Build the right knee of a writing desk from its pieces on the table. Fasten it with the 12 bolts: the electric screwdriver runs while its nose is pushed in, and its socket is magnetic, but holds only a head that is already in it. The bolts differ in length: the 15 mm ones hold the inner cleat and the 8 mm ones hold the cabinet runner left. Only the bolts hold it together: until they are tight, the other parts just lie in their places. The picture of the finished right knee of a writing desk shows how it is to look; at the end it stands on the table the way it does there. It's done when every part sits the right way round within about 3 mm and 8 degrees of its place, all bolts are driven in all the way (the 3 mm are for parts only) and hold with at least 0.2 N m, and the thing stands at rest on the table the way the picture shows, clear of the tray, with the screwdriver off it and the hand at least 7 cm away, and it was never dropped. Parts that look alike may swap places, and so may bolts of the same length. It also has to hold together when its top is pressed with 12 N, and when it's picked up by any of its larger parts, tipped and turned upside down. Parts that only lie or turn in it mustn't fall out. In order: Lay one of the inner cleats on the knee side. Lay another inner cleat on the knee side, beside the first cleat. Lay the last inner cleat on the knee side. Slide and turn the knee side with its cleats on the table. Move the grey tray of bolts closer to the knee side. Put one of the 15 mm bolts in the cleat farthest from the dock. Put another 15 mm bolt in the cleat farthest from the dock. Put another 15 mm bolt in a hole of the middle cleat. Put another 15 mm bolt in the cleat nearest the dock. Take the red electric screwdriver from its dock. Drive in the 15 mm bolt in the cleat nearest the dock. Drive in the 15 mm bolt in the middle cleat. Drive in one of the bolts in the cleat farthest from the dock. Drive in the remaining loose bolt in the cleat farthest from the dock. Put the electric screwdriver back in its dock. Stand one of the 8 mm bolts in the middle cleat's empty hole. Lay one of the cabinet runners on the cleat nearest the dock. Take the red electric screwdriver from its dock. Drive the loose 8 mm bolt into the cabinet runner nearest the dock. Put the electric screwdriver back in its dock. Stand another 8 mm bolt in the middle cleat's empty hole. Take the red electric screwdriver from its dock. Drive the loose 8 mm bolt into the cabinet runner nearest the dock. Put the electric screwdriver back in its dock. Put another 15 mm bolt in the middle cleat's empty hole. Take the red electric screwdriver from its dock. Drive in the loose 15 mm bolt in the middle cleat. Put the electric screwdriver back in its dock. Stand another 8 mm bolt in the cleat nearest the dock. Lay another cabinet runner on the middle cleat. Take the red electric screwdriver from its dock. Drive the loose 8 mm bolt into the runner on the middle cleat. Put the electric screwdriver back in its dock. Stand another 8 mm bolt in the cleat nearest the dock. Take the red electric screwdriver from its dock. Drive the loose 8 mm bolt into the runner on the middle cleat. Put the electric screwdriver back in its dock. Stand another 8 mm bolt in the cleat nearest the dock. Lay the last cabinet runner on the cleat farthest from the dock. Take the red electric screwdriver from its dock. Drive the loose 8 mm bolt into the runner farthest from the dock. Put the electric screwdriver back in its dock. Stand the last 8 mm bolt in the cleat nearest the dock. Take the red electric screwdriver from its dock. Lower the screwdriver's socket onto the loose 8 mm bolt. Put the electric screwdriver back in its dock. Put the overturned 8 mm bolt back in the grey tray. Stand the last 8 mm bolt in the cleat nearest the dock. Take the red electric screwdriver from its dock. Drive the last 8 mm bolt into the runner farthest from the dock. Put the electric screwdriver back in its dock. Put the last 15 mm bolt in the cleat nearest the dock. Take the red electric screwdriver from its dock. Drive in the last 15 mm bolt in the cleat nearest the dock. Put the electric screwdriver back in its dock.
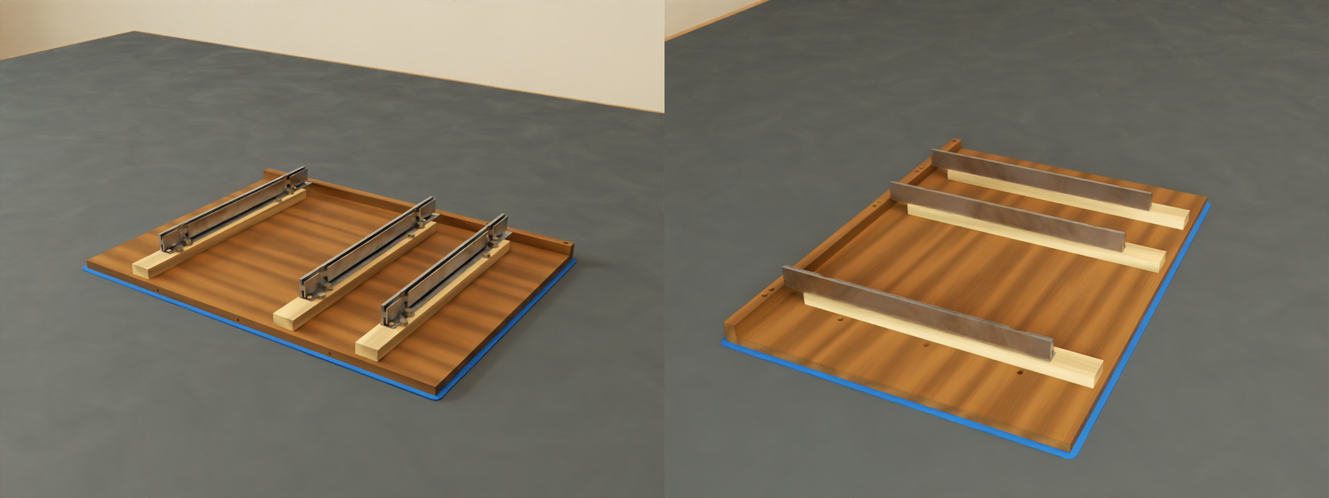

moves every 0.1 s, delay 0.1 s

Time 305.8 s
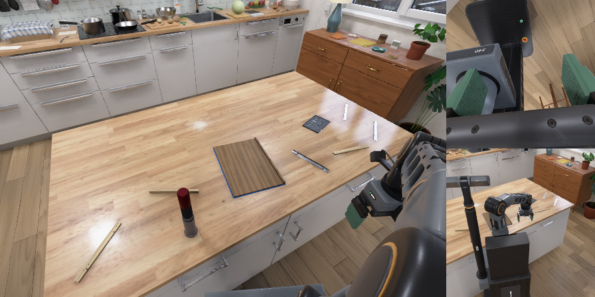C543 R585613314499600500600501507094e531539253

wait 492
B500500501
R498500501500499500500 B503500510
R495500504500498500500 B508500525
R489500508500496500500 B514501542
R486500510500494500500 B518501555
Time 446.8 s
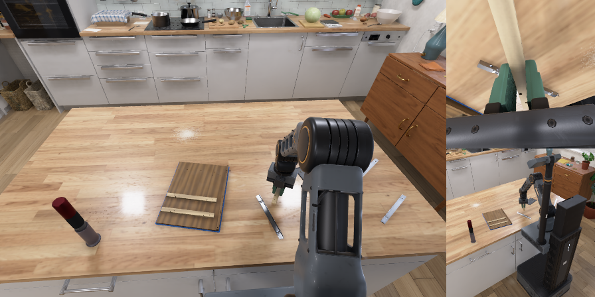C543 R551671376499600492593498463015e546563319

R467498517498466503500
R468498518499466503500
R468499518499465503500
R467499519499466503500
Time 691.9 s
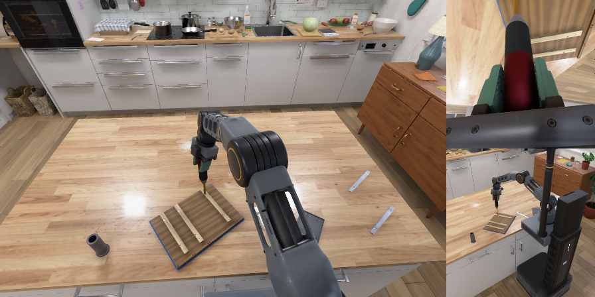C543 R478655392479597484562500422035e516577326

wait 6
R501499500
R501500501
hold
R500500500
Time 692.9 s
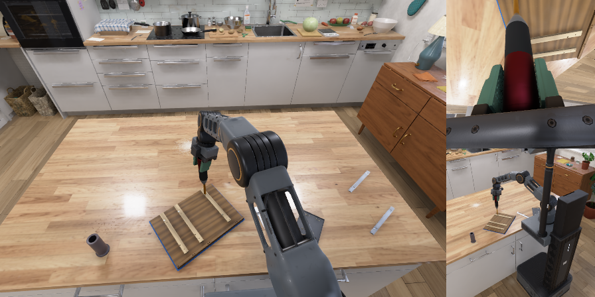C543 R478656392479597484562500422035e516577326

hold
R500499499
hold
R500500500
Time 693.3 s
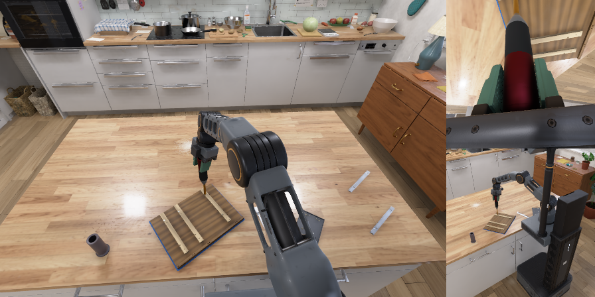C543 R478656392480597484562500422035e516577326

hold
R501501500
R501501501
hold
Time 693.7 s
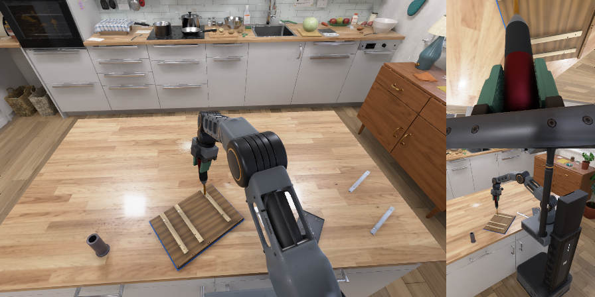C543 R478656392479597484562500422035e516577327

hold
hold
hold
hold
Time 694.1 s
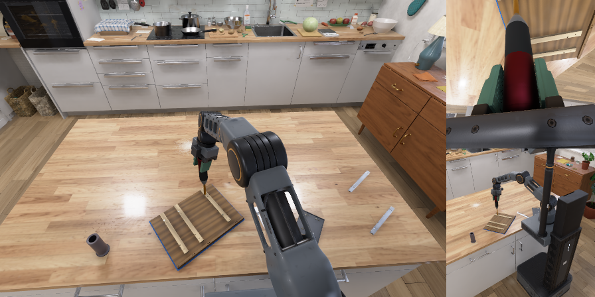C543 R478656393479596483562500422035e516577327

hold
hold
hold
hold
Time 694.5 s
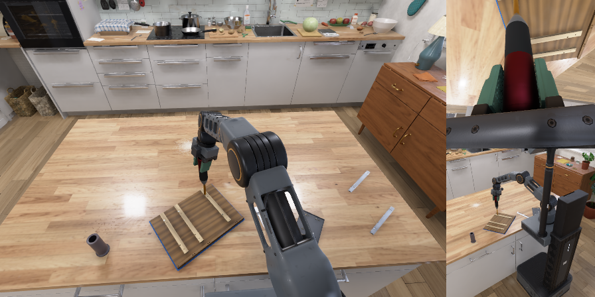C543 R478656393479596483562500422035e516577327

hold
R500501500
R501501500
hold
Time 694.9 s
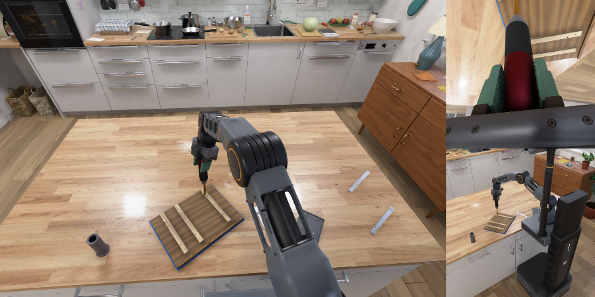C543 R478656393479596484562500422035e516577327

R501500501
hold
R500500501
R499500501
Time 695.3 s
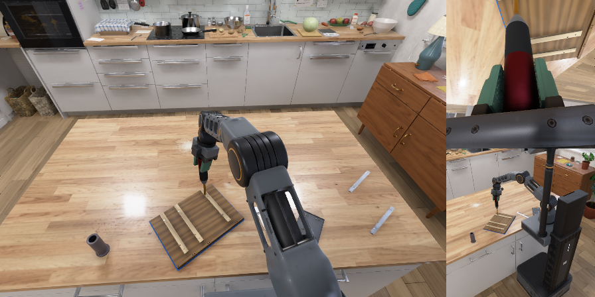C543 R479656393479596483562500422035e516577327

hold
R499500500
R500500499
hold
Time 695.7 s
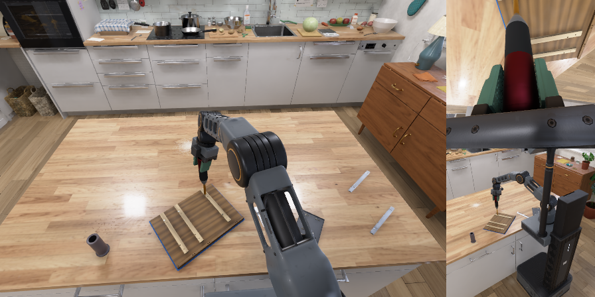C543 R478656393479596484562500422035e516577327

R501500500
R501500501
hold
hold
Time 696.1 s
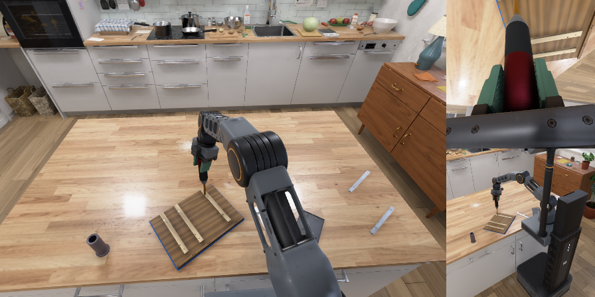C543 R479656392479596484562500422035e516577327

hold
hold
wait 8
R500497500
R500492500
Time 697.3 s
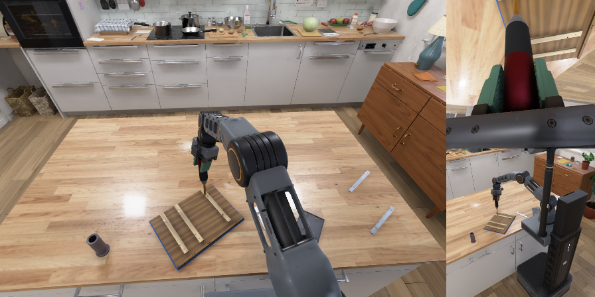C543 R479656393479596484562500422035e516577327

R500490499501498500500
R501493500500494500500
R501497501500490500500
R502498502500487500500
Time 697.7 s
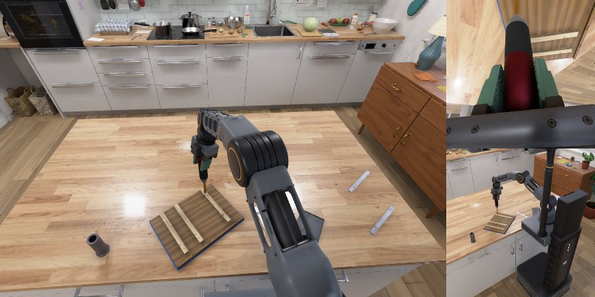C543 R479653393481597483567500426035e516576326

R502497501500485500500
R502497502500485500500
R501497503500485500500
R501497502500486500500
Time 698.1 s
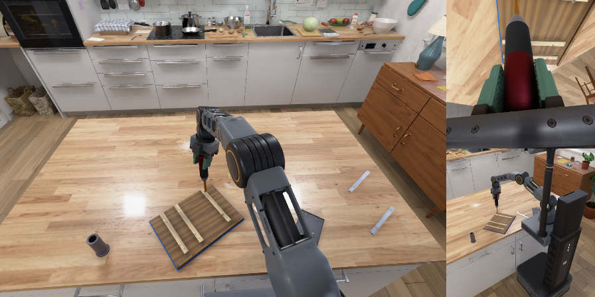C543 R480653393485597479582500442035e516579328

R501498501500489500500
R502498501500493500500
R501498501500496500500
hold
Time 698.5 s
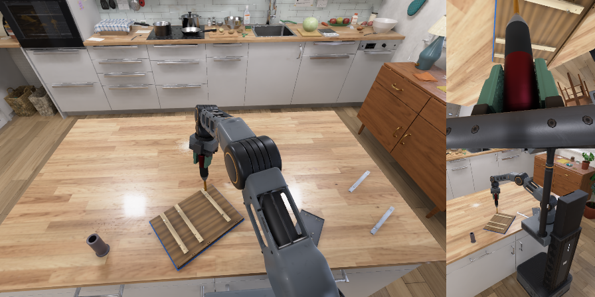C543 R480652394488597477589500455035e515582329

R500499500
hold
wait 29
R500499499
R500500496
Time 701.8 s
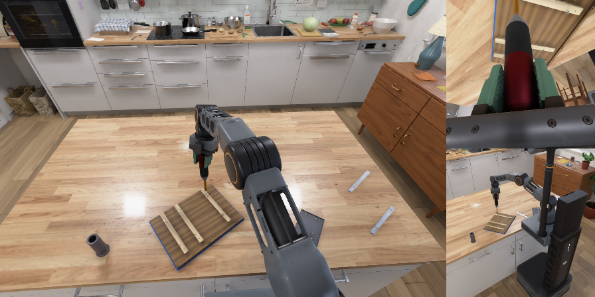C543 R480652394488597477589500455035e515582329

R499501494
R499502494
R499503496
R500503498
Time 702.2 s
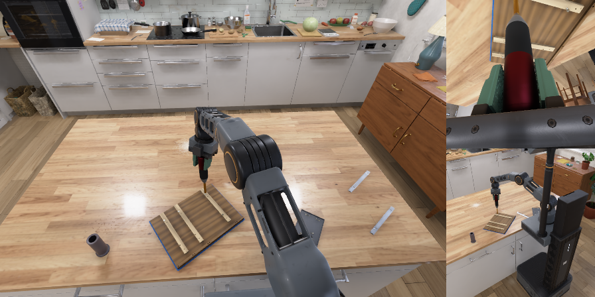C543 R479654392488597477589500455035e515580328

R501503499
R500501500
R500500501
hold
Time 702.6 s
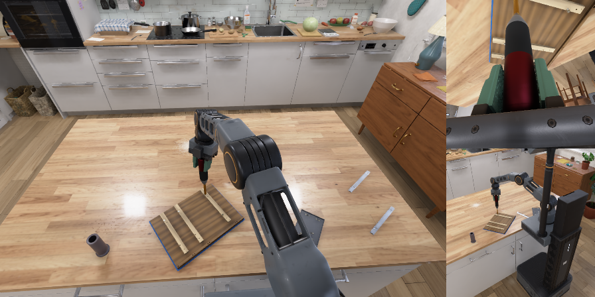C543 R479655391488597477589500455035e514581328

R500500500
hold
hold
hold
hold
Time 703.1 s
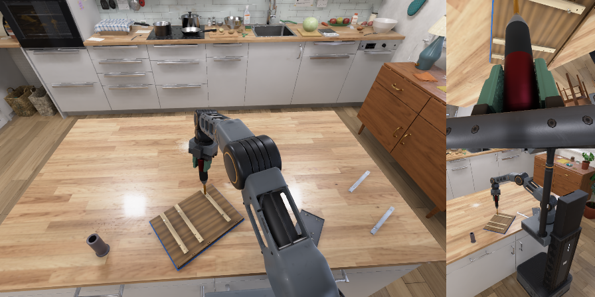C543 R479655392488597477589500455035e514581328

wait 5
R501499500
R501500499
hold
R500499500
hold
R500500501
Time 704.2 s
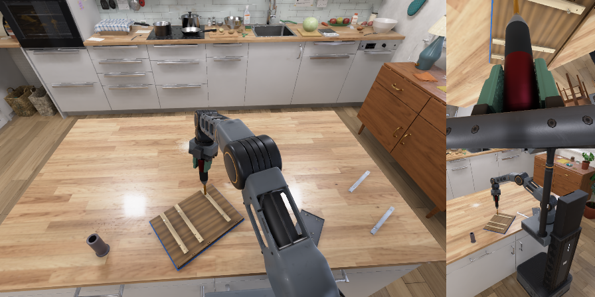C543 R479656391488597477589500455035e514581328

hold
R500501500
hold
hold
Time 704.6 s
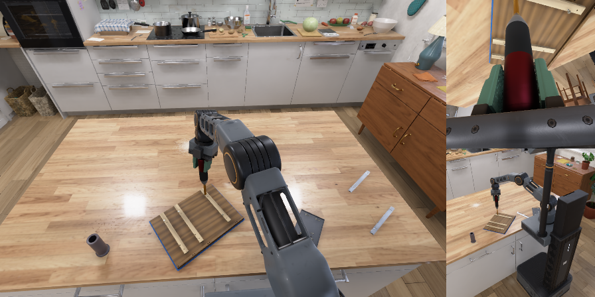C543 R479656392488597477589500455035e514581329

R499501501
hold
hold
hold
